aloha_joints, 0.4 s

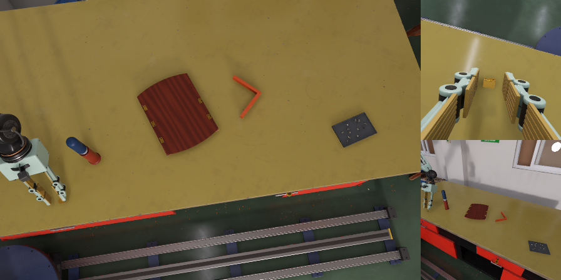R joints 45 38 119 -30 45 -26, 345 -480 62, -45 -5 -89, -13 99 1, 41. Torso joints 25. Base. Camera 102 -1008 1235, 29 -4 -95, -15 -99 -1
[0.784, 0.658, 2.084, -0.522, 0.777, -0.462, 0.23, 0.025, 0.000, 0.000, 0.000]

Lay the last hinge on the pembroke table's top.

[0.680, 0.795, 1.954, -0.608, 1.085, -0.320, 0.23, 0.025, 0.000, 0.000, 0.000]
